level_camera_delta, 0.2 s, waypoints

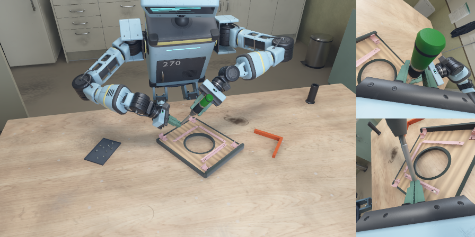R -9 784 998, 75 65 15, -7 30 -95, 1. L 68 674 950, -67 49 -56, -73 -58 36, 31. Base. Camera 876, -1 60 80, 100 1 0

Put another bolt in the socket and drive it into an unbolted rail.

R500499500500500500499 L500499500492512503469 B500500500
